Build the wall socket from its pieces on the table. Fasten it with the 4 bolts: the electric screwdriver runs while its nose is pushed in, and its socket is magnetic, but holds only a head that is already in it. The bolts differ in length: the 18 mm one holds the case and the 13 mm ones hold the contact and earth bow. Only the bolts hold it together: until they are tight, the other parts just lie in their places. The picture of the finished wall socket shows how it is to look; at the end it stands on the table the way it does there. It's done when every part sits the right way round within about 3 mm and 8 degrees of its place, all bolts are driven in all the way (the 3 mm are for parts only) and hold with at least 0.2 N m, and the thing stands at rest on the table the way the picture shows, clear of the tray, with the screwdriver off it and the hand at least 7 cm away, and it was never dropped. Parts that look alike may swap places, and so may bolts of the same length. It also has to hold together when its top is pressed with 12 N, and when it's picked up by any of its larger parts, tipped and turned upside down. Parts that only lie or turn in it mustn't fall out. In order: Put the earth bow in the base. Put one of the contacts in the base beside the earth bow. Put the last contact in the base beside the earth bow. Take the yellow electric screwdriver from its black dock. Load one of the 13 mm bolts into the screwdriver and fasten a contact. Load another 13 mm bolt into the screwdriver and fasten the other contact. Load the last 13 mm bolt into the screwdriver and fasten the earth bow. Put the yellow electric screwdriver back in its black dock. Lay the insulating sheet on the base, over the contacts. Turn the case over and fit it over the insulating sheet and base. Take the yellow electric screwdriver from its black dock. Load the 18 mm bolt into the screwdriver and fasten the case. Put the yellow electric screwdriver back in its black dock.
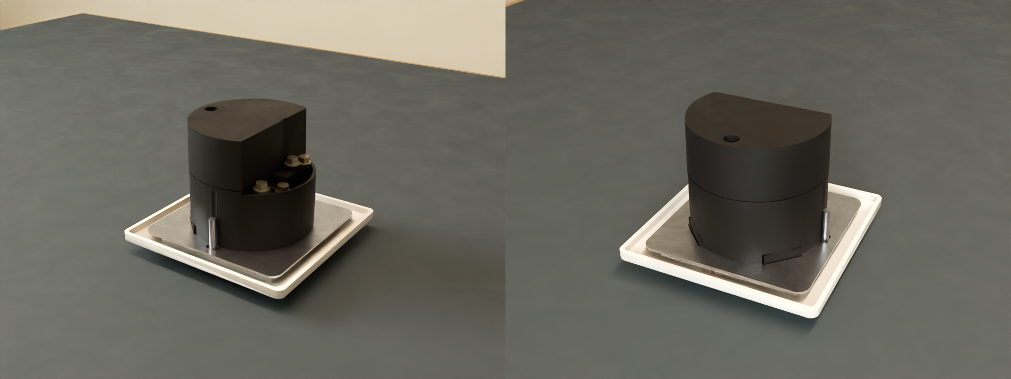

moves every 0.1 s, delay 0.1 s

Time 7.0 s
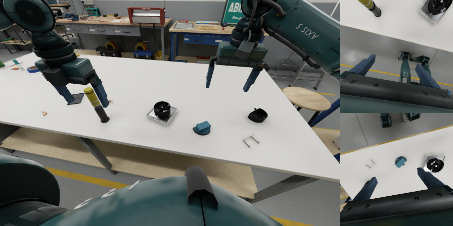C545 R547559335499600503402498518110e598533289 L436563321503600500599497484110e380505271

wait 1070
B501502500
B502506500
B503511500
B504516500
B506520500
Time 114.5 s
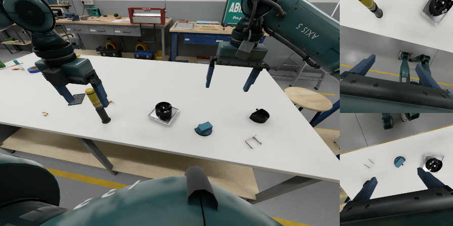C545 R547559335499600503402498518110e599533289 L436563321503600500599497484110e381505271

B507523500
B508527501
B509531501
B510533500
B510535500
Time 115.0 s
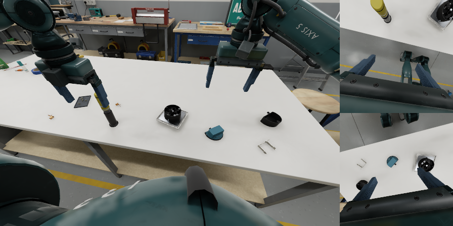C545 R547559335499600503402498518110e600533288 L436563321503600500599497484110e382505270

B511536500
B511537500
B511537500
B511538501
B511537501
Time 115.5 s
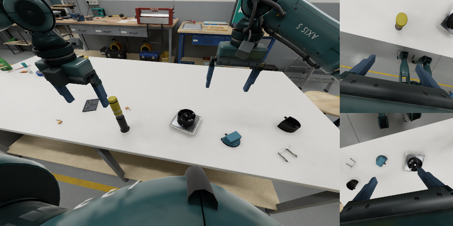C545 R547559335499600503402498518110e600533288 L436563321503600500599497484110e382505270

B510535500
B510533500
B509530500
B508527501
B507524500
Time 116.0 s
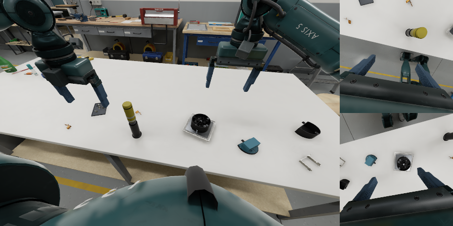C545 R547559335499600503402499518110e599533288 L436563321503600500599497484110e382505270

B506520500
B505516500
B503511500
B502507500
hold
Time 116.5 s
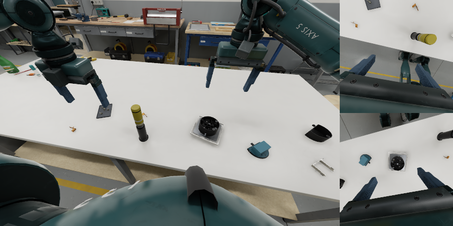C545 R547559335499600503402499518110e598533289 L436563321503600500599497484110e381505271

hold
hold
hold
hold
hold
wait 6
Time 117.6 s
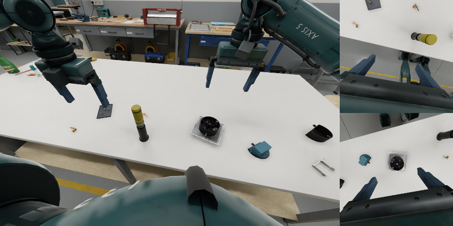C545 R547559335499600503402498518110e598533289 L436563321503600500599497484110e380505271

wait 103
R501501500500501500500
R503503499500503500500e504498497
R511507496500507500462e512495491
R521511493500513500500e522492484
R531515489500519500500e530490475
R540519485500524500500e535489468
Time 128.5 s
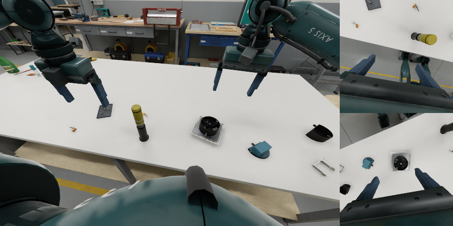C545 R553563332500600503406499533093e603532285 L436563321503600500599497484110e380505271

R545522484500526500500
R546522483500527501500
R545525483500527500500
R545523485500527500500
R545522486500527500500e521508466
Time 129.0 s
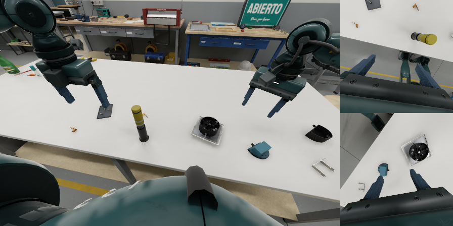C545 R577576324501600504432498574072e621533268 L436564321503600500599497484110e380505271

R545521485499527500500
R545521485500527500500
R545522487500527500500
R545522487500526500500
R545523487499527500500
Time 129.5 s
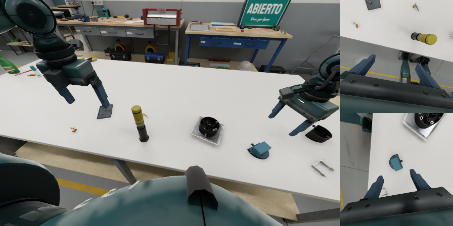C545 R601588316502600502477498597072e630538250 L436564321503600500599497484110e380505271

R545524486500527499500
R543524485500527499500
R543524485500527500500
R544525486500527500500
R544525486500527500500
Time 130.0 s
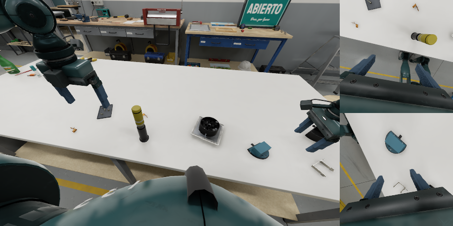C545 R624601309503600501527499596072e634542236 L436564321503600500599497484110e380505271

R545524485500527499500
R545523484500527499500
R544524484500527500500
R540525486500527500500
R534526488500527499500
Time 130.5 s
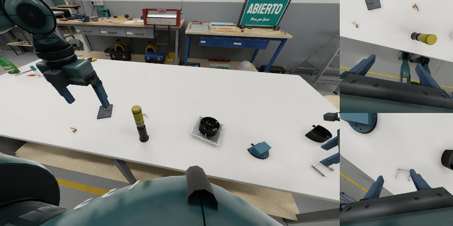C545 R648614301502600498571499570072e634544229 L436564321503600500599497484110e380505271

R524526491500525499500
R514525495500521500500
R507520498500516500500
R502512500500509499500
R500505501501504499500
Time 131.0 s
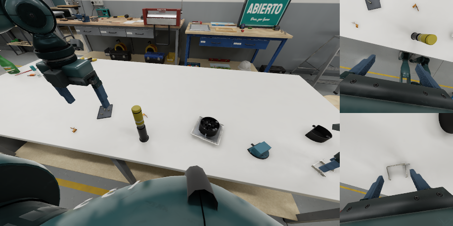C545 R657627298502600497593499538072e634547231 L436564321503600500599497484110e380505271

hold
R500500500500500500500
hold
hold
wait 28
R500502499
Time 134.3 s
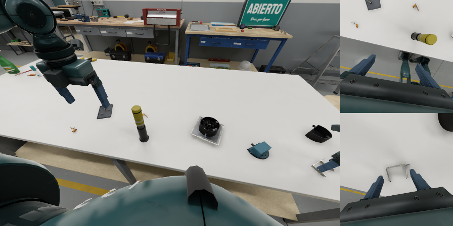C545 R657627298502600498593499536072e634547231 L436564321503600500599497484110e380505271

R501504499
R502508498
R502511498
R501512499
R500510501
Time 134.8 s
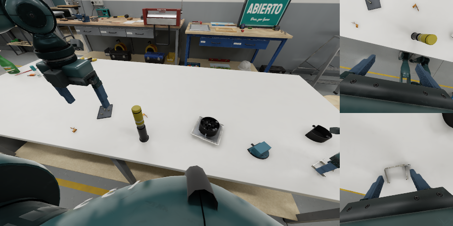C545 R658631298502600498593499536072e634548232 L436564321503600500599497484110e380505271

R500507500
R499504500
hold
hold
R500500500500500500479
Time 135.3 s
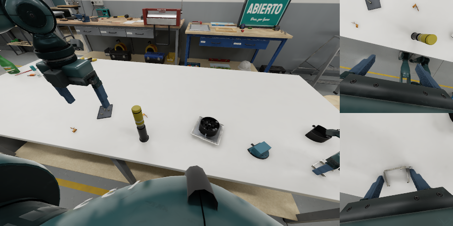C545 R658634298502600498593499536072e634549233 L436564321503600500599497484110e380505271

hold
hold
hold
hold
hold
R500500500500500500494
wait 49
L499500500500499499500
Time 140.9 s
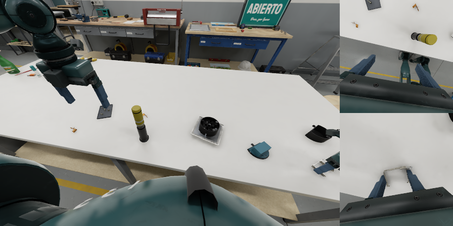C545 R658634298502600498593499536056e634549233 L436564321503600500599497484110e380505271

L498499501500498498500
L496499502501497497500
L495499502501496496500
L494498502501495495500e493511490
Re501498500 L494498503502494493500
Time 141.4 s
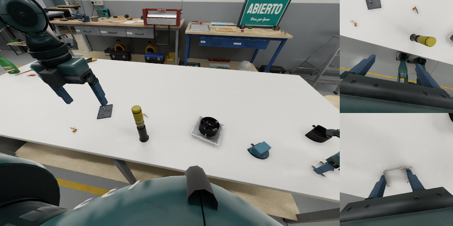C545 R658634298502600498593499536056e634549233 L434564322508600501599492489110e378508270

L494498503502494492500e489517489
Re500498501 L494499504502493490500e489517489
L496500505502493489500
L498501505501493488500e489529492
L500501506501494486500e491531494
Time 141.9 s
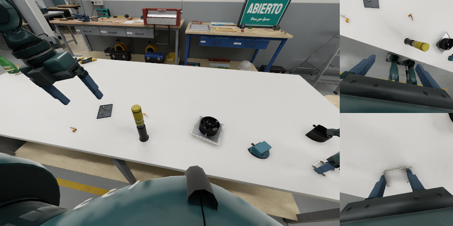C545 R658633298502600498593499536056e634548233 L432562324526596507597474501110e372518264

L504502506501495485500
L508502507500496484500e495538501
R500500500 L513502509500497484500
L520500510500499483500e502538510
Re500499500 L525499511500501483500e506540516
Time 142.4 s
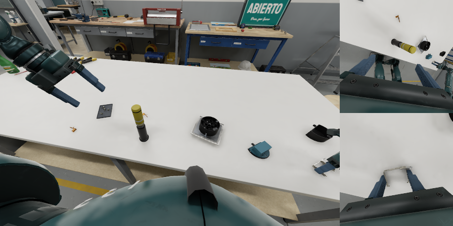C545 R658633298502600498593499536056e634548233 L436563328552585510585448508110e369537263

L531497513500503482500
L536495513499505483500e514535527
L541490514499507483500e517527531
L546488514500508484500e521521535
L550486513500509485500e525516537
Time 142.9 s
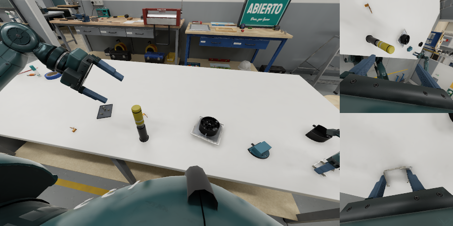C545 R658633298502600498593499536056e634548233 L456560335577564503564423502110e375556276

L553484511500511487500e528509539
L555483509500512489500e530502540
L556481506501512491500e532495539
L558480502502512493500e533489537
L557481498503512496500e534483535
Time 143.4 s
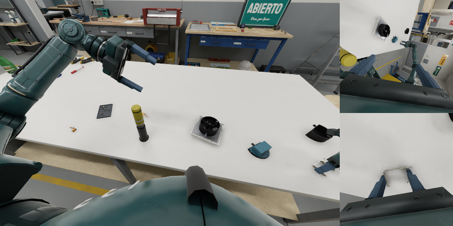C545 R658633298502600498593499536056e634548233 L486551339587547485546412490110e391559297

L555482494503511499500e535478531
L553483492504510501500e535473527
L551486490505509502500e534469523
L546489490506508503500e532468519
L542491490506507504500e531467515
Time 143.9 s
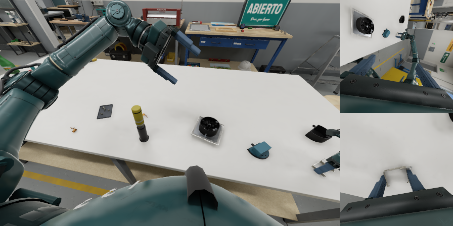C545 R658634298502600498593499536056e634548233 L515543335582550471544414475110e410547314

L538493490507506506500e530467511
Re500499500 L534494490508505506500e528466507
L529498492507503506500e525469503
L525498494507502506500e523472500
L522497495507502505500e520472499
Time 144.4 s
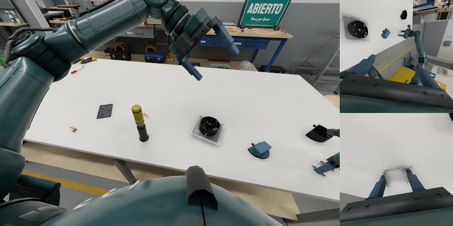C545 R658633298502600497593499536056e634548233 L534539331573562471550423460110e427529319

L518499497507501505500e517476498
L514500498506501504500e515479497
L511501499505501504500
L508500499504500503500e509487497
L505500500503500502500
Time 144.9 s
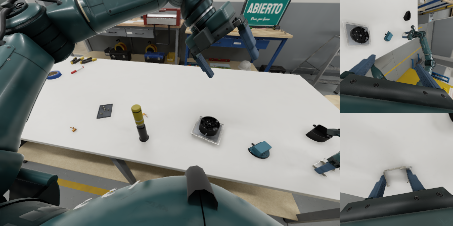C545 R658633298502600498593499536056e634548233 L542539329566571477555433450110e436517318

L503499500
hold
hold
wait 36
L500501500
R500498500 L501503499
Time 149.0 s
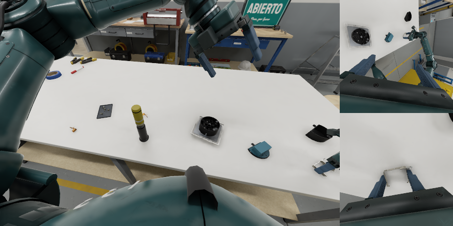C545 R658633298502600498593499536056e634548233 L543539329566572478555434449110e438515318

R500495501 L502506498500500500460
R500487501 L507514497499500498460
R497480501501499501500 L512524496499501497460e504512504
R489476503503498502500 L518534495499502496460
R478476505505498504500 L523540494498502495460
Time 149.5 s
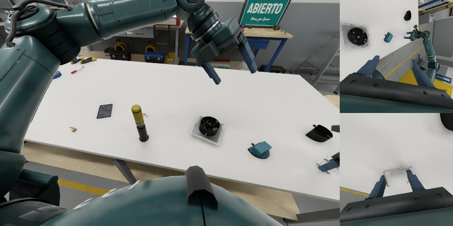C545 R657627298502600499593499537056e634546231 L547547328567570477553432449085e439518319

R465479509508496506500 L525543493498501495460
R455482512511495508500 L526543493498501495460e516526505
R450484514512494508500 L526543494498501495460
R449484516513494508500 L525543496498501495500
R448486516513494508500 L523544495498501495500
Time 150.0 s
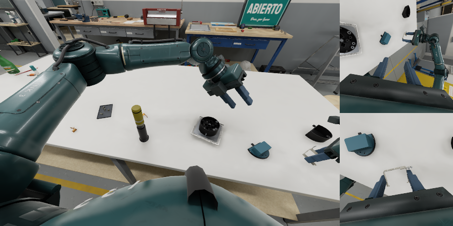C545 R635616304490598516589502545056e635543222 L561571324573563472545426451040e447533322

R449488515513495508500 L523543494498501495500e518533498
R450487515514495508500 L523538492499501495500
R450485516514494508500 L523531491499501496500
R449484515514494507500 L521524492
R450485513514495507500 L518518493
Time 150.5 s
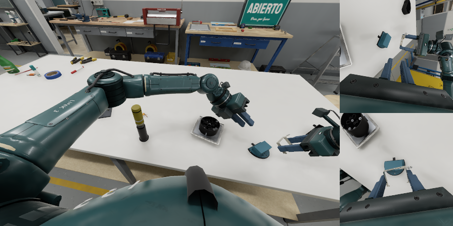C545 R607608313474589538584501554056e634542218 L573590320577555468537421452022e457550321

R456486511512496506500 L512511495
R464488509510496505500 L507506497
R476491506507497503500
R486495503504499502500
R494498501502500501500 L500500500
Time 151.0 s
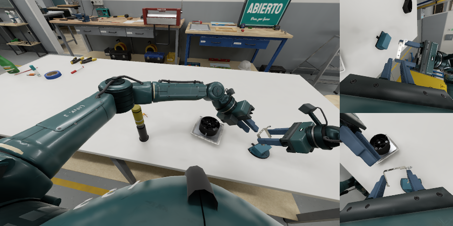C545 R588601317464578551580498560056e634542218 L578595318577556468538421452022e463553319

hold
hold
R500500500
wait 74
L502500499
L503501499
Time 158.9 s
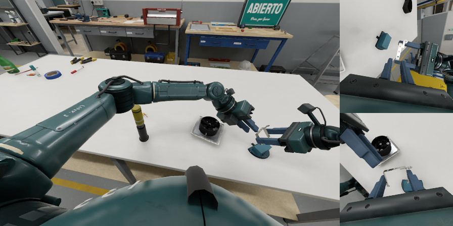C545 R587601317464577552580498560056e634542219 L578595319577556468538421452022e463553319

L506503498
L509504497
L511505496
L510505497e510500497
L506504498
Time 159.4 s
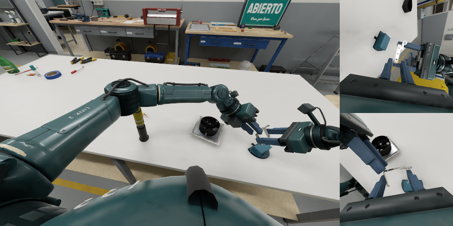C545 R587601317464577552580498560056e634542219 L582596317577555468537421452022e467555317

L504502499500500499478
R500500500
hold
hold
hold
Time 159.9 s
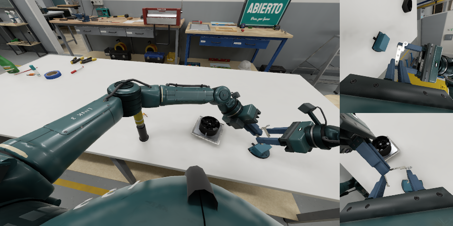C545 R587601317463577552580498560056e634542218 L584597317577555468537420452009e469555317

hold
R500501500500500500514
hold
hold
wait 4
R501498500
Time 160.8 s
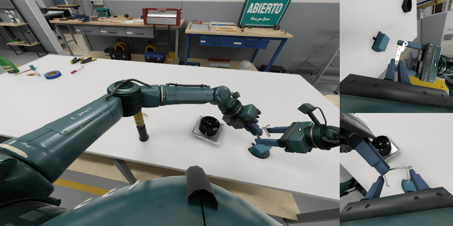C545 R587601317463577552580498560070e634542218 L584597317577555468537420452009e469555317

R502496498
R505491494
R507486490
R508483489 L498500501502501500500
R508484490 L496499503504502501500
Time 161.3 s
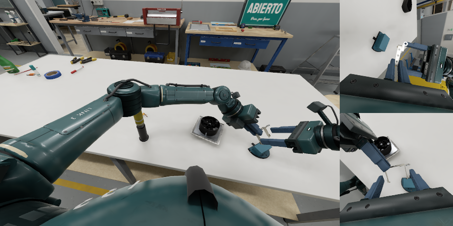C545 R590596314464577552580498560070e634541215 L584597317577555468537420452009e469555317

R505489492 L491496507508506501500
R503493495 L486494512512509501500
L480492516516513502500
L476490519519516502500
L475490521520518503500
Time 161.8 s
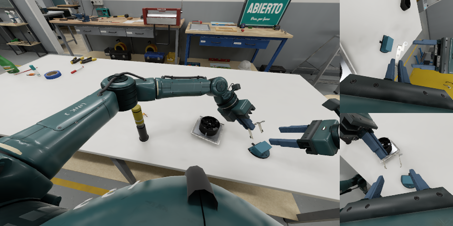C545 R592592311463577552580498560070e633539210 L576594323571564469529434430009e466551318

L476491522520519503500e494482503
L475494522520520503500
L475499520519520503500
L474506520518521503500
L474512521517522504500
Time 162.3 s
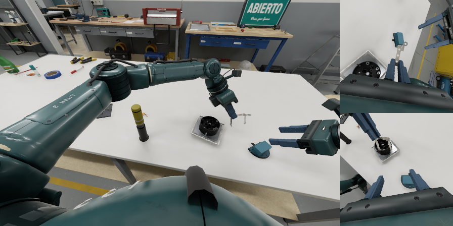C545 R592592311463577552580498560070e633539210 L563591334556578472501465406009e462544320

L474514522517522504500
L475514521516522504500
L477515519514521504500e500498500
L480517517512520504500
L486516512508515503500
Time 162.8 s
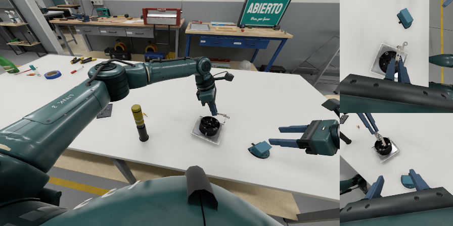C545 R592592312463577552580498560070e633539210 L550599345540589476463491407009e460544320

L491515508505509502500
L496510504503504501500
L499505502
L500502501
hold
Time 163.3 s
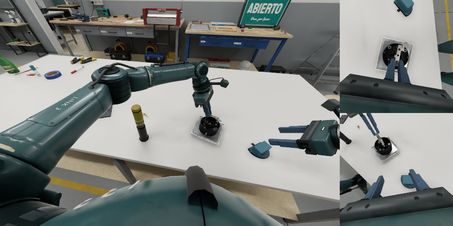C545 R592592312463577552580498560070e633539210 L546604348535591478452497412009e461546320

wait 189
L500501500
L499503500
L499504501
L499506500
L500507499
